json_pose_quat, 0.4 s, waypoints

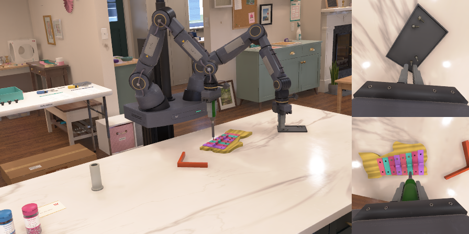R 372 -1 922, 0 0 -100, 35 -94 0, 29. L 462 388 792, 0 0 -100, 97 -25 0, 12. Base. Camera 1759 -1112 1434, -80 52 -28, 56 83 -7
{"right": {"position": [0.372, -0.001, 0.922], "rotation": [0.000, -0.984, -0.180, 0.002], "gripper": 0.029}, "left": {"position": [0.462, 0.388, 0.792], "rotation": [0.001, 0.792, 0.611, -0.003], "gripper": 0.012}, "base": [0.000, 0.000, 0.000]}

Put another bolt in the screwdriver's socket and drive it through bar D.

{"right": {"position": [0.369, -0.003, 0.914], "rotation": [0.004, -0.984, -0.180, 0.002], "gripper": 0.000}}
